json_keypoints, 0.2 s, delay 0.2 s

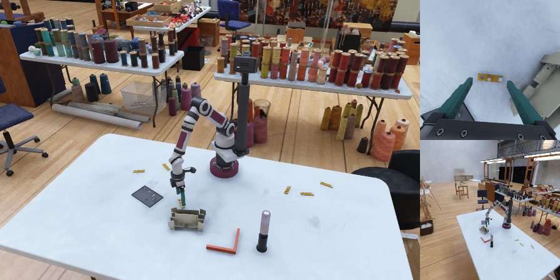R 342 140 43, -4 -1 -100, 11 99 -2, 80. Camera 774 1251 1174, -40 -73 -55, -88 48 0
{"arm": {"points": [346.9, 141.4, 163.0, 336.3, 90.7, 43.9, 347.2, 189.6, 42.4]}}

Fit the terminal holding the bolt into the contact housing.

{"arm": {"points": [341.4, 141.1, 156.4, 335.6, 91.3, 36.5, 346.4, 190.3, 36.3]}}
